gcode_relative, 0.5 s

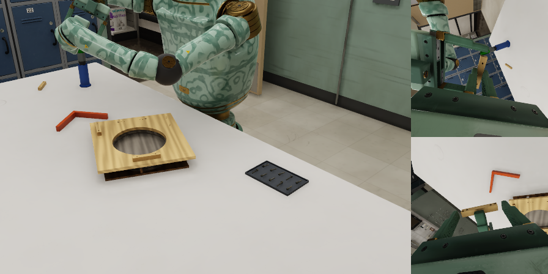R 475 -151 1054, 53 -6 -84, -69 54 -48, 96. L 483 -145 1049, -48 -84 -26, 54 -4 -84, 12. Base. Camera 1091 1198 1402, -58 -67 -46, -76 66 0

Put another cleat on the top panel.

T1 G91 G1 X-13.4 Y0.0 Z20.6
T2 G91 G1 X6.4 Y16.1 Z1.3 A0.2 B-2.1 C-0.2 S0.5
